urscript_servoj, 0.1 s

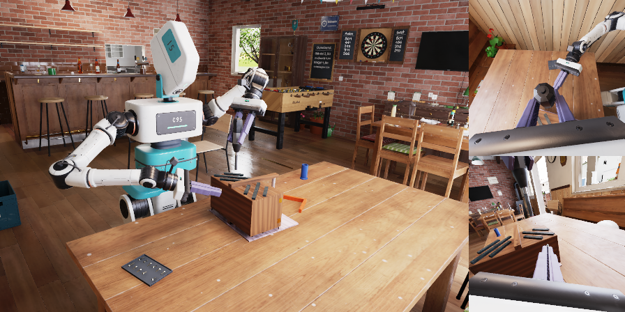R joints 45 56 -59 114 -81 24 -17, 501 -43 963, 41 86 -30, 81 -49 -31, 2. L joints 137 28 -122 85 -30 60 144, 513 29 1161, 15 -56 -82, -97 -26 0, 34. Torso joints 339. Base. Camera 1385 -744 1457, -72 63 -30, 65 76 4
servoj([0.7884, 0.9701, -1.0234, 1.9838, -1.4060, 0.4267, -0.2968]) # right
rq_move(252) # right
servoj([2.3936, 0.4891, -2.1306, 1.4769, -0.5173, 1.0441, 2.5125]) # left
rq_move(187) # left
set_torso([0.339])
set_base([0.000, 0.000, 0.0000])

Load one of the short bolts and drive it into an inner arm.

servoj([0.7170, 0.9001, -0.9827, 1.9934, -1.4039, 0.3450, -0.5472]) # right
rq_move(255) # right
servoj([2.3951, 0.4903, -2.1302, 1.4771, -0.5168, 1.0450, 2.5127]) # left
rq_move(207) # left
set_base([0.000, 0.000, -0.0002])
